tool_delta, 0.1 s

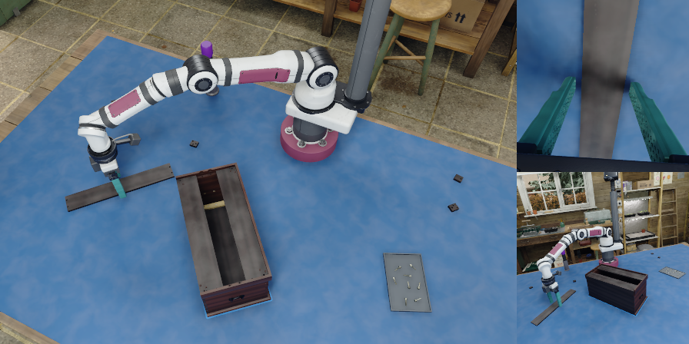R -389 1051 681, 0 100 0, 38 0 -92, 62. Camera 1068, 0 82 57, 100 0 0

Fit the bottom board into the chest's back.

R500500501500500500460
